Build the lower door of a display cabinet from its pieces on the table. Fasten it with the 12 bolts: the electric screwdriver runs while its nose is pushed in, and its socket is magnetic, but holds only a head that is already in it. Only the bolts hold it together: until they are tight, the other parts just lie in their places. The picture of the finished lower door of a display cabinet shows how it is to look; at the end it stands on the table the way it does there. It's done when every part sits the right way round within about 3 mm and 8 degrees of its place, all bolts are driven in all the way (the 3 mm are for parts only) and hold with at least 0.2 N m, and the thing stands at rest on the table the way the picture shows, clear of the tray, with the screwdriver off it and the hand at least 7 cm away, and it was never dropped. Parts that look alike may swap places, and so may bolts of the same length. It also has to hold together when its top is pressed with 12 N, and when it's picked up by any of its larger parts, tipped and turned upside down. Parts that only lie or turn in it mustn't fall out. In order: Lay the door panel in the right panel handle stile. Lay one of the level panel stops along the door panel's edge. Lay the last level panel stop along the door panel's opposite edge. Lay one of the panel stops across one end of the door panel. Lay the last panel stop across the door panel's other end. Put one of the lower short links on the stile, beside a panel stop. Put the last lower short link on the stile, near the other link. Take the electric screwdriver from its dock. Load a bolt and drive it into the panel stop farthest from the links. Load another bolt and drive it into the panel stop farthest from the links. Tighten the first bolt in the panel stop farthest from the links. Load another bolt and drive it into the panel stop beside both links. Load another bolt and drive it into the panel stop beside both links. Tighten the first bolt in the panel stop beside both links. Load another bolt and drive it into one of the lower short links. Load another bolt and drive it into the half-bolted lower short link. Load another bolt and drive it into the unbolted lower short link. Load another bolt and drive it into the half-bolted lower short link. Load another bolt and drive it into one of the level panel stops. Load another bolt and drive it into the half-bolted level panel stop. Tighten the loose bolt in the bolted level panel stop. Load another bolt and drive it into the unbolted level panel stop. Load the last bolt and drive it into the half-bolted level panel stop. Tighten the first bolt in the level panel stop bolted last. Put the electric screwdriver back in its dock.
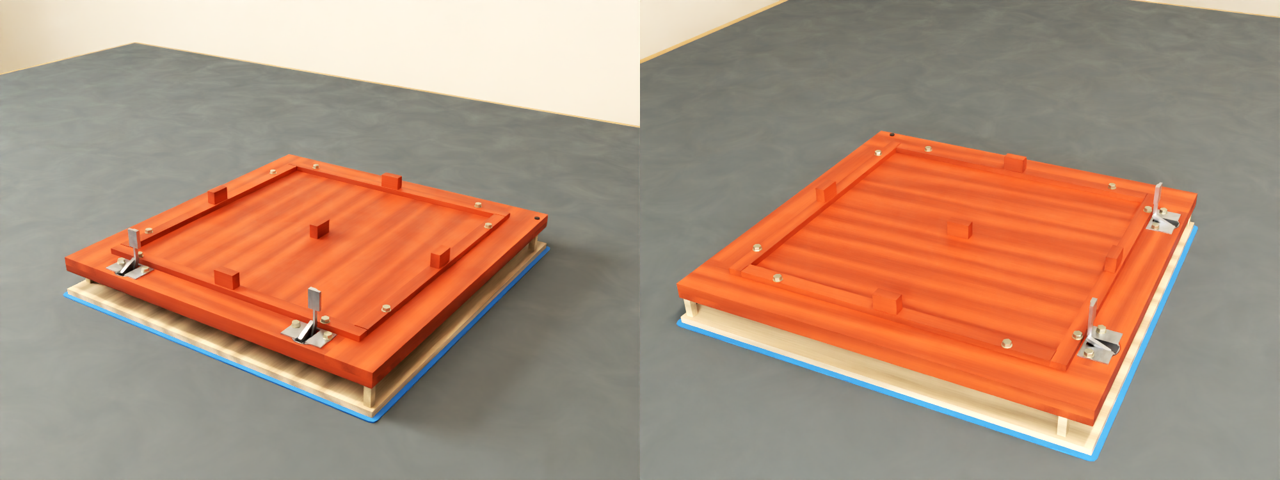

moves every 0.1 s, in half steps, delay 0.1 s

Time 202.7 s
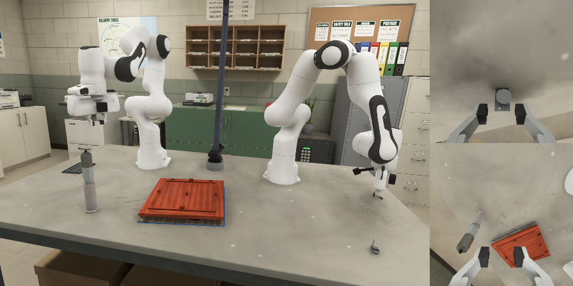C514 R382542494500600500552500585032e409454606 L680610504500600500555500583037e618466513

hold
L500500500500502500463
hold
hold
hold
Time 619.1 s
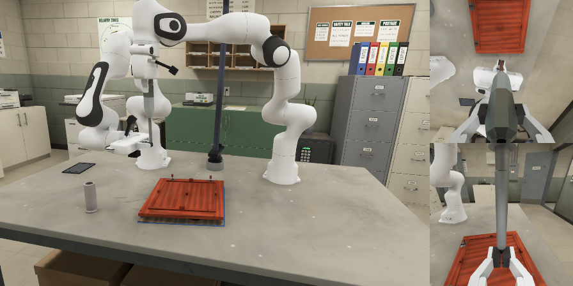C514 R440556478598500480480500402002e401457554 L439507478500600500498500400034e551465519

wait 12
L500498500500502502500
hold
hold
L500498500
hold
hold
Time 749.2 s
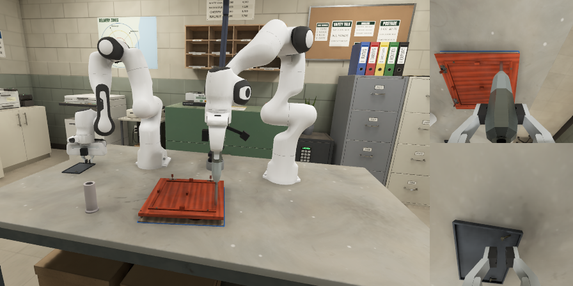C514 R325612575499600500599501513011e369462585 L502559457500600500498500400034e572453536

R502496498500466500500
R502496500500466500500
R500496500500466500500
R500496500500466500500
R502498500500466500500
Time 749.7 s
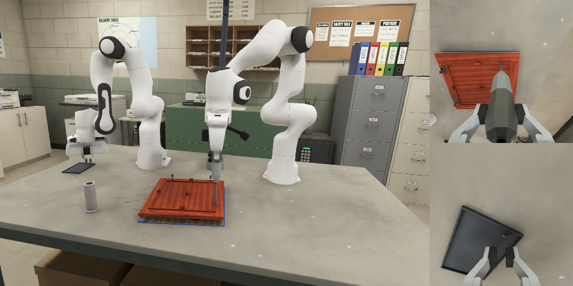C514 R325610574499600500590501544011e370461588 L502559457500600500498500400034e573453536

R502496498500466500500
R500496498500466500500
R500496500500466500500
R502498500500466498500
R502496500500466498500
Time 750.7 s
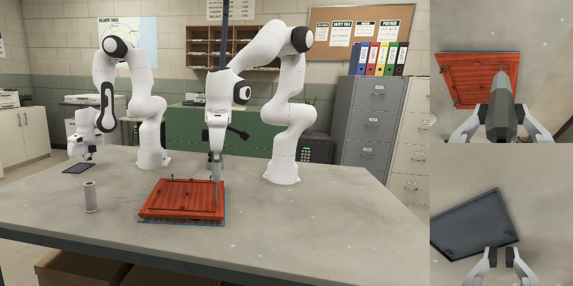C514 R326608574499600500544500590011e373460591 L502559457500600500498500400034e573453536

R500498500500480500500
R500498500500488500500
hold
R500500500
hold
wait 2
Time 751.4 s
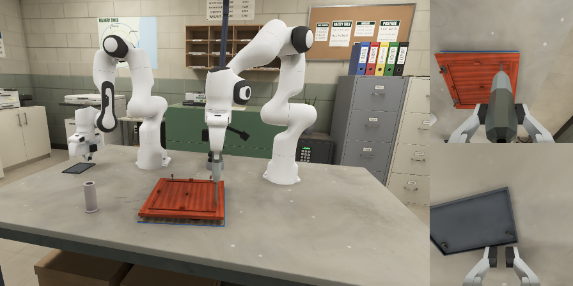C514 R326608574499600500532500595011e373460592 L502559457500600500498500400034e573453536

hold
hold
hold
hold
hold
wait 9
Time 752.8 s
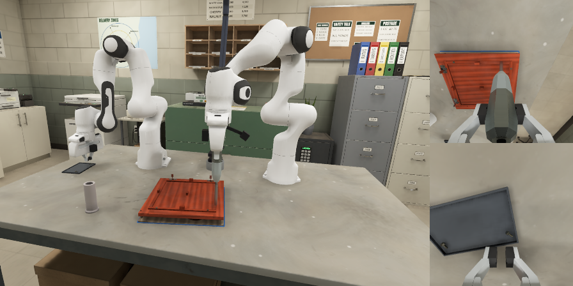C514 R326608574499600500532500595011e373460592 L502559457500600500498500400034e573453536

hold
hold
hold
hold
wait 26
R500500500500498500504
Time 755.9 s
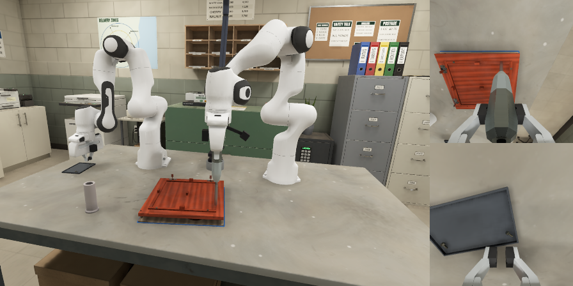C514 R326608574499600500532500595011e373460592 L502559457500600500498500400034e573453536

R500500500500492500500
R500500500500484500500
R498498500500470500500
R498498502500458500500
R498498502500448498500
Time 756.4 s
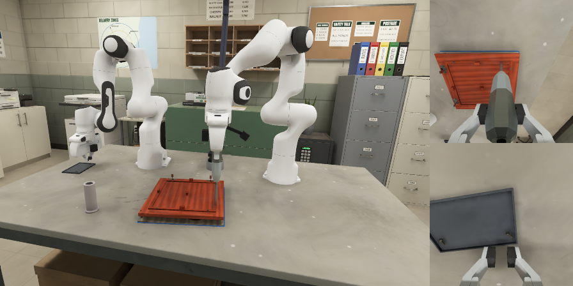C514 R326608574499600500520500598015e374460593 L502559457500600500498500400034e573453536

R498500502500440498500
R496500502500438500500
R498500502500438500500
R498500500500438500500
R496500502500440498500
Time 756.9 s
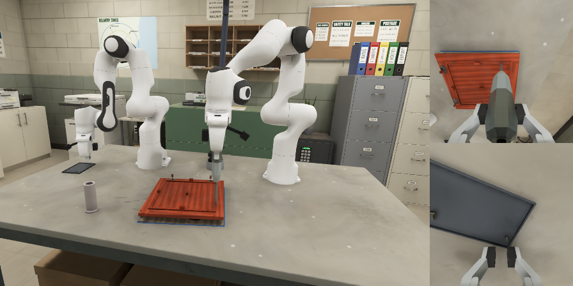C514 R325608575500600500466500594015e374460596 L502559457500600500498500400034e573453536

R496500502500440498500
R496500502500440500500
R498502502500446500500e500504520
R498500502500456500500
R500500500500468500500
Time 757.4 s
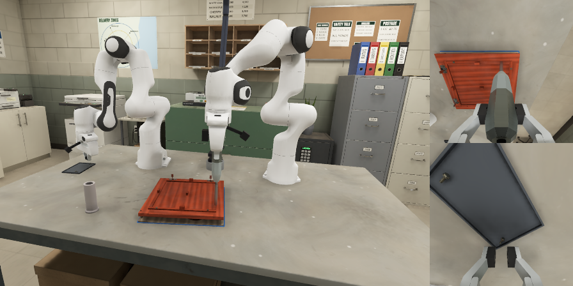C514 R325608575500600500421500561015e374461600 L502559457500600500498500400034e572453536

R500500500500480500500
hold
hold
R500500500500500500500
hold
hold
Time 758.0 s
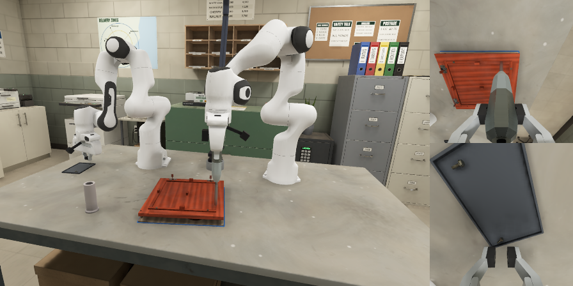C514 R324608575500600500412500547015e374461601 L502559457500600500498500400034e573453536

hold
hold
hold
hold
hold
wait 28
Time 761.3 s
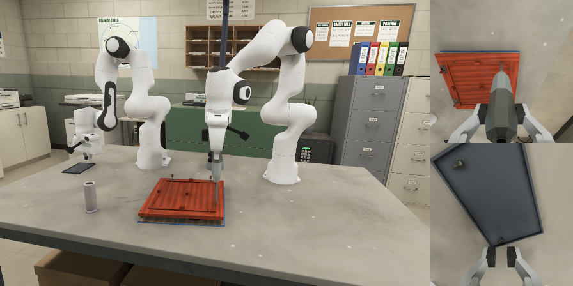C514 R324608576500600500412500547015e374461601 L502559457500600500498500400034e573453536

hold
R500500500500500500497
R500502500500504500500
R500506500500512500507
R500510500500520500500
R498516500500528500500
R498520500500528500500
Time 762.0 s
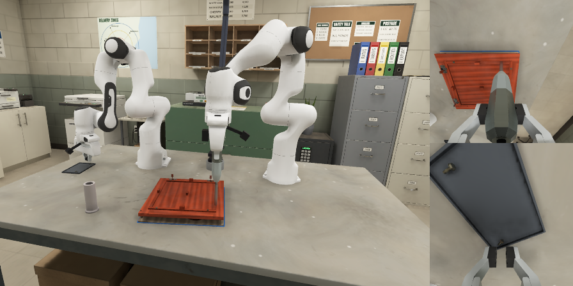C514 R324609576500600500417500556012e372462601 L502559457500600500498500400034e573453536

R500522500500522500500
R500520500500512500500
R500516500
R500512500
R500508500498500500500
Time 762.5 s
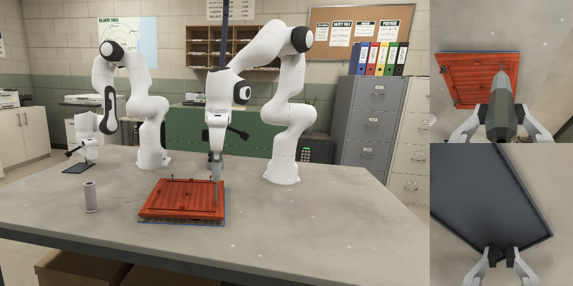C514 R324614576500600500426500568012e366466602 L502559457500600500498500400034e573453536

hold
R500500500
hold
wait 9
R500500500500500500494
hold
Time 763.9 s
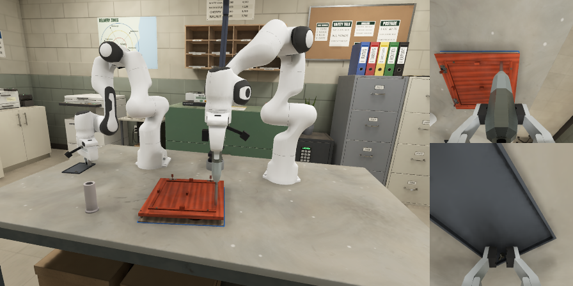C514 R324615575500600500426500568012e365467603 L502559457500600500498500400034e573453536

hold
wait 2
R500498498
R497496494
R491496489
R486498485
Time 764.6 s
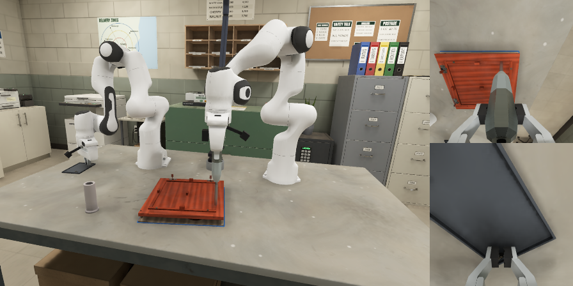C514 R324615575500600500426500568006e365467602 L502559457500600500498500400034e573453536

R486500481
R488502485
R493502491
R498502496500500500505
hold
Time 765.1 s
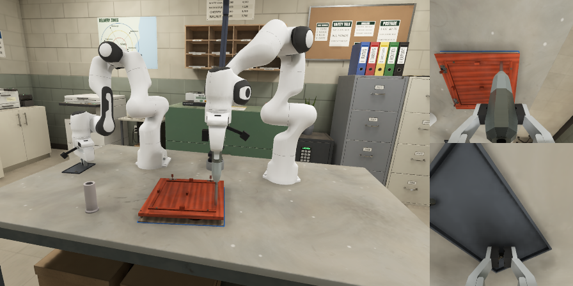C514 R321615571500600500426501568006e364467602 L502559457500600500498500400034e573453536

hold
hold
hold
R500496500
R500492500
R500488502502504500500
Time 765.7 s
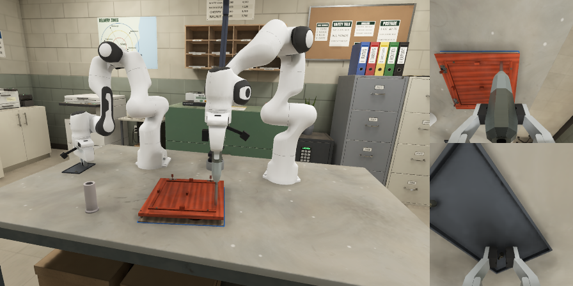C514 R321615571500600499426501568011e364467601 L502559457500600500498500400034e573453536

R504488504500510500500
R509492505500520500500
R511496507500528500500
R513498509500532500500
R513502511500532500500
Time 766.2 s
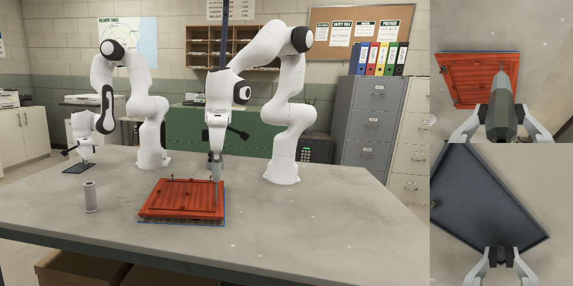C514 R322612572500600500436500577011e367465600 L502559457500600500498500400034e573453536

R511504507500528500500
R509508505500522500500
R506512503500512500500
R502512502500504500500
R500508500
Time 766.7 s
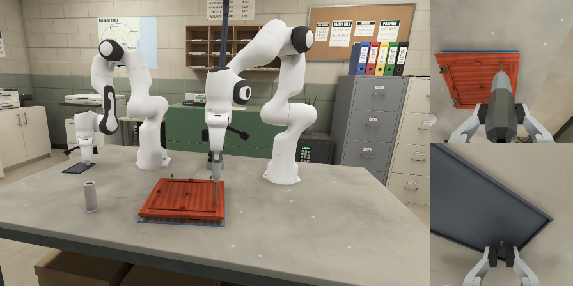C514 R325614574500600500455500589011e366465599 L502559457500600500498500400034e573453536

R500506500
hold
hold
hold
hold
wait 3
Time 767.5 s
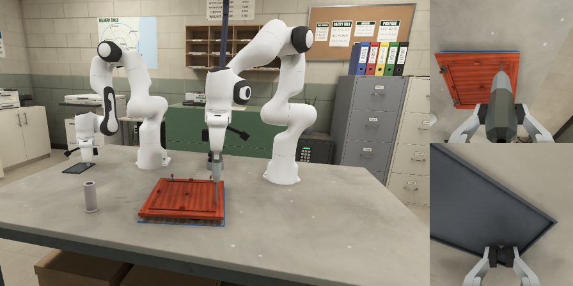C514 R325615574500600500455500590011e364466599 L502559457500600500498500400034e573453536

hold
hold
hold
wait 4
L500508500
L500512500
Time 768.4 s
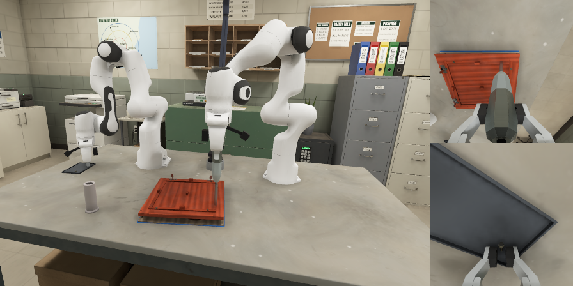C514 R325615574500600500455500590011e364466599 L502559457500600500498500400034e573453536

L500512500
hold
hold
hold
L500508500
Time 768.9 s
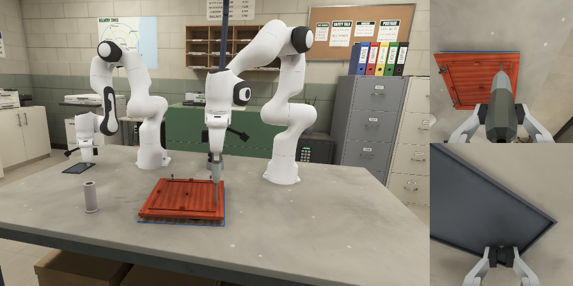C514 R325615574500600500455500590011e364466599 L502560457500600500498500400034e572453535

hold
hold
L502508502
hold
hold
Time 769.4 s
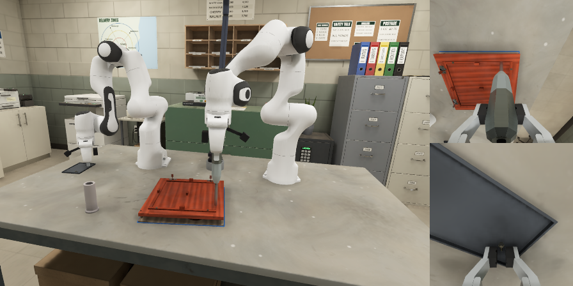C514 R325615574500600500455500590011e364466599 L502560457500600500498500400034e572453535

L500508500
hold
L500508500
hold
L500508500
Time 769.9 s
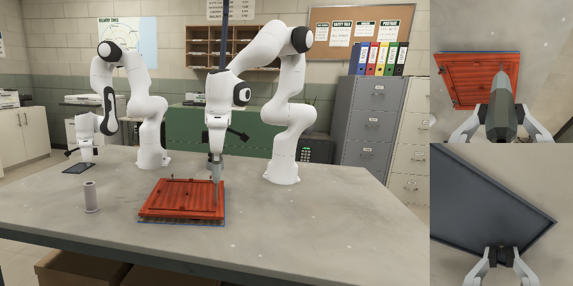C514 R325615574500600500455500590011e364466599 L502560457500600500498500400034e572453535

hold
hold
L500508502
hold
hold
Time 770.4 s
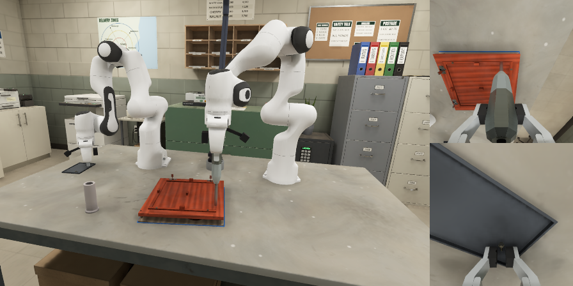C514 R325615574500600500455500590011e364466599 L502560457500600500498500400034e572453535

L500508500
hold
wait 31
R500500500500500500489
L500504502
L500500502
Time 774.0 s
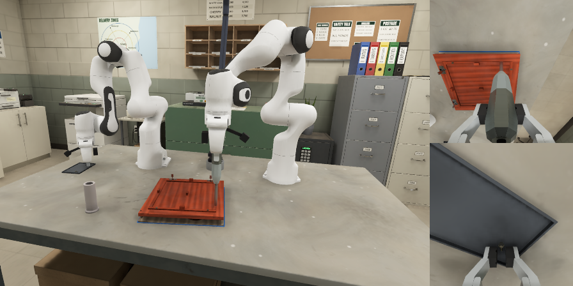C514 R325615574500600500455500590011e364466599 L502560457500600500498500400034e572453535

R500496500 L500488502
R500490500 L500476504
R498480496502504498500 L500464516
R495472488504510496500 L499450528
R492464477505520493500 L501446548
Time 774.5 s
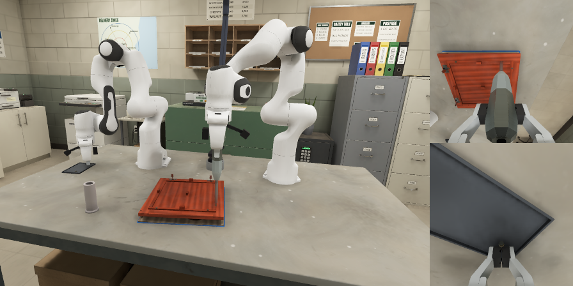C514 R325613574501600500456500590002e367465598 L502556459500600501498501400034e573453539

R490462463509530489500 L501452568
R489460451515540484500 L503464586
R488462439520550480500 L503476594
R491462431522554480500 L504492598
R495460428524552481500 L504506598
